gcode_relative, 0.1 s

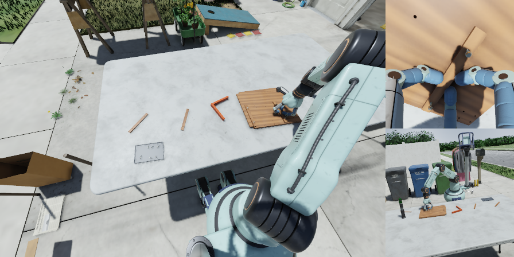R 352 -426 13, 0 0 -100, -8 -100 0, 18, tips 0 -19 132, 14 9 132, -14 9 131. Base. Head -14 62. Camera 41 194 650, 46 -11 -88, -24 -97 0

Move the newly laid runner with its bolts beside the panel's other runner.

G91 G1 X0.0 Y0.1 Z0.9 A0.0 B0.0 C0.0 S3.3
